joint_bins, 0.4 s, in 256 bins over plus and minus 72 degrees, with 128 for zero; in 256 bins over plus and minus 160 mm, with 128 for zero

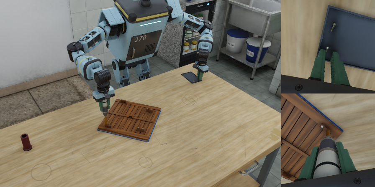R joints 80 71 -62 81 -99 88 7, 481 -543 162, 1 1 -100, 2 -100 -1, 31. L joints 56 64 -65 116 -120 77 -46, 365 330 20, 0 0 -100, -100 10 0, 12. Torso joints 461. Base. Camera 1628 -1096 1143, -67 47 -57, 56 83 3

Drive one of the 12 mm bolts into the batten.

128 128 128 128 128 128 128 3 128 128 128 127 127 127 128 28 128 128 128 128
